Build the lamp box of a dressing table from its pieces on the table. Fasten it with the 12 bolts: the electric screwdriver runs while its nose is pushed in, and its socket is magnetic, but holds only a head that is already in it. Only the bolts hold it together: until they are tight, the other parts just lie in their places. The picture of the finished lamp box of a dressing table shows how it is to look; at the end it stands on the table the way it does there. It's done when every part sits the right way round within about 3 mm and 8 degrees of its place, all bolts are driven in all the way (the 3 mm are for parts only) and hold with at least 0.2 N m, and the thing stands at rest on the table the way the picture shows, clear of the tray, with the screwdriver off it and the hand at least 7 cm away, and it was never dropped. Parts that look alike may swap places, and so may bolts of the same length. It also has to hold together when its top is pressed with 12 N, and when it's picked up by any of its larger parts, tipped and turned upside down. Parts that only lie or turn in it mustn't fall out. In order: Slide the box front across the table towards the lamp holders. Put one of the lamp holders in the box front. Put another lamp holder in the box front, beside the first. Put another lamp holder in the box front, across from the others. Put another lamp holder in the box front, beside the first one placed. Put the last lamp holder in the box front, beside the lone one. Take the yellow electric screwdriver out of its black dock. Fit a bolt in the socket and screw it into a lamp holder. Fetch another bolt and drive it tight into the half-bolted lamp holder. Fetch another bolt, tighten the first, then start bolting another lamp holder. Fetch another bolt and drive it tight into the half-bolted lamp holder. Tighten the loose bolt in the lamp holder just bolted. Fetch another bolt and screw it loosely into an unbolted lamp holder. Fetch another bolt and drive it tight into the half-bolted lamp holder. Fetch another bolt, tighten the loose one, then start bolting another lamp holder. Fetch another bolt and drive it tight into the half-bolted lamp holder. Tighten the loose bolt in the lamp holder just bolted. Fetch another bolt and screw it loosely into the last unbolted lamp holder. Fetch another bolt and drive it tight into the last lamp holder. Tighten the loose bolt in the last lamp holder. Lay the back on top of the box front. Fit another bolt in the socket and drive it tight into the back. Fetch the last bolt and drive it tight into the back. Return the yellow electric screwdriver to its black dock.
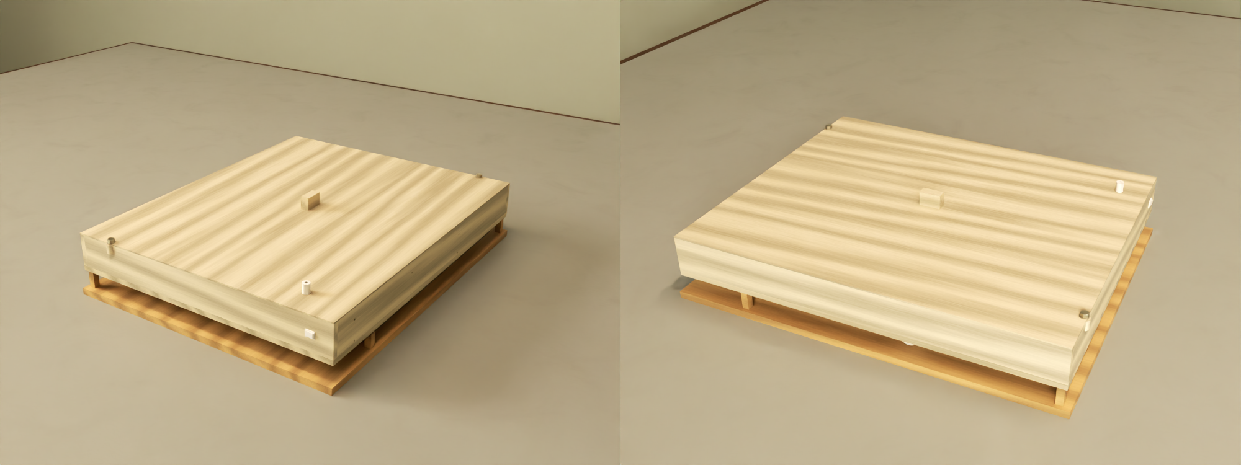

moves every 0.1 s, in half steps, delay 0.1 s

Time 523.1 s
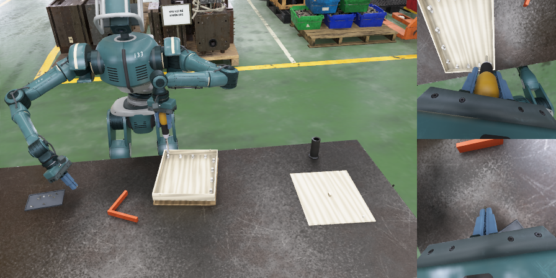C533 R357742549552585489476502403002e288672613 L448696585502600501406501535036e518654614

R597486530486498448500 L415498438
R596486527486498448500 L411500441
R596486527485498447500 L408502443
R594486524486498450500 L406500447
R588488517487500455500 L408498448
